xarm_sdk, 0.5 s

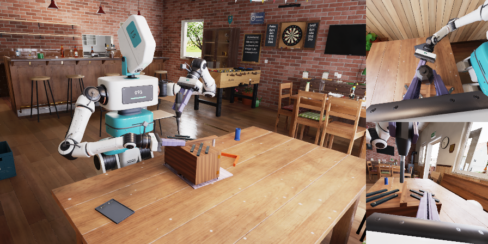R 507 32 986, 42 90 -11, 91 -42 0, 2. L 435 54 1145, 3 -56 -83, -100 -7 1, 34. Base. Camera 1385 -744 1457, -72 63 -30, 65 76 4
right.set_servo_cartesian([506.9, 32.3, 986.2, 179.2, -83.5, 65.8])
right.set_gripper_position(11)
left.set_servo_cartesian([435.1, 53.8, 1144.9, 179.6, -34.1, -86.0])
left.set_gripper_position(227)
base.move(0.0, 0.0, 0.0)

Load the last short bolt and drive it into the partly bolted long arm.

right.set_servo_cartesian([506.7, 32.2, 986.3, 179.1, -83.5, 65.9])
right.set_gripper_position(0)
left.set_servo_cartesian([510.4, 34.1, 1140.4, 180.2, -34.9, -75.3])
left.set_gripper_position(161)
